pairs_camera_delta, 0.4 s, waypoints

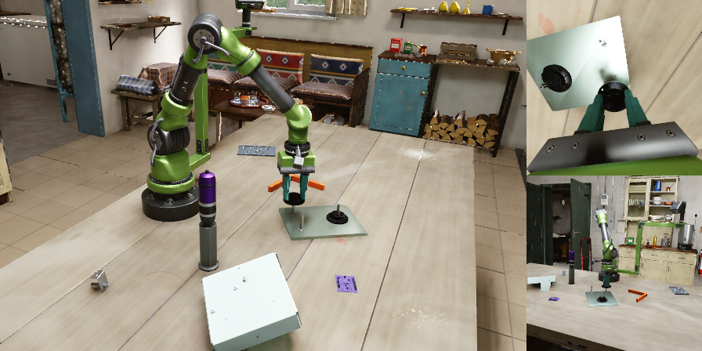R 87 52 1185, -2 91 42, -99 4 -15, 37. Camera 1361, 4 -91 -41

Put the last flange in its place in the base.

position x=-1 y=+22 z=+11 rotation rx=-0.1 ry=-0.1 rz=+0.3 grip=-4
